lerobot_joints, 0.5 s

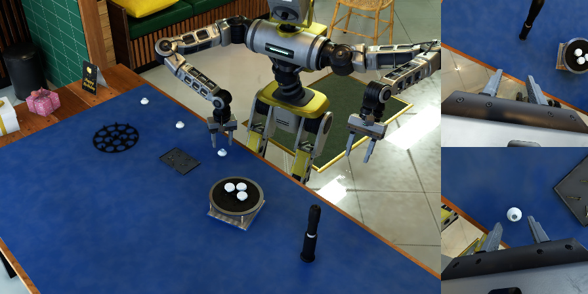R joints 84 38 -119 125 -114 67 46, 297 -130 55, 0 0 -100, 73 -68 0, 54. L joints 50 112 -48 128 -86 62 24, 347 421 285, 42 1 -91, 1 -100 0, 50. Torso joints 429. Base. Camera 1542 733 1280, -63 -44 -64, -57 82 -1
{"right_j1.pos": 83.7, "right_j2.pos": 38.0, "right_j3.pos": -119.0, "right_j4.pos": 124.6, "right_j5.pos": -114.5, "right_j6.pos": 66.5, "right_j7.pos": 46.3, "right_grip.pos": 49, "left_j1.pos": 49.7, "left_j2.pos": 112.0, "left_j3.pos": -47.5, "left_j4.pos": 128.1, "left_j5.pos": -86.4, "left_j6.pos": 61.6, "left_j7.pos": 24.5, "left_grip.pos": 46, "t1.pos": 428.6, "forward.pos": 0.0, "left.pos": 0.0, "turn_left.pos": 0.0}

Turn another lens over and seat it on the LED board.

{"right_j1.pos": 81.9, "right_j2.pos": 37.2, "right_j3.pos": -119.5, "right_j4.pos": 122.7, "right_j5.pos": -116.0, "right_j6.pos": 65.6, "right_j7.pos": 46.2, "right_grip.pos": 49, "left_j1.pos": 49.7, "left_j2.pos": 112.0, "left_j3.pos": -47.5, "left_j4.pos": 128.1, "left_j5.pos": -86.4, "left_j6.pos": 61.6, "left_j7.pos": 24.5, "left_grip.pos": 46, "t1.pos": 428.6, "forward.pos": 0.0, "left.pos": 0.0, "turn_left.pos": 0.0}
